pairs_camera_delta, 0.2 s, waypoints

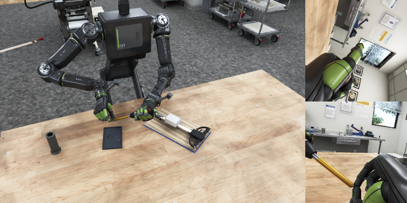R -190 100 1160, 49 87 0, -22 13 -97, 0, tips 17 41 106, 19 54 107, 7 45 63, -10 43 56, -22 42 51. L -51 24 1027, -41 -30 -86, -16 -91 39, 0, tips 66 -94 79, 21 -39 76, 5 -32 67, -11 -32 67, -29 -45 75. Base. Camera 907, 1 -79 -62

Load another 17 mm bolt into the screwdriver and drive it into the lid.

R: position x=+0 y=-2 z=+1 rotation rx=+8.9 ry=-0.7 rz=-3.6 thumb thumb_x=+1 thumb_y=+5 thumb_z=-3 index index_x=+2 index_y=-5 index_z=-3 middle middle_x=+0 middle_y=+0 middle_z=+1 ring ring_x=+0 ring_y=+0 ring_z=+0 little little_x=+1 little_y=+0 little_z=+0 | L: position x=-1 y=+0 z=-1 rotation rx=+0.4 ry=-0.3 rz=+0.5 thumb thumb_x=-2 thumb_y=-1 thumb_z=+1 index index_x=+1 index_y=-1 index_z=-3 middle middle_x=+0 middle_y=-2 middle_z=-4 ring ring_x=+0 ring_y=-2 ring_z=-3 little little_x=+0 little_y=+0 little_z=-1 | base forward=+0 left=+0 turn_left=+0.0
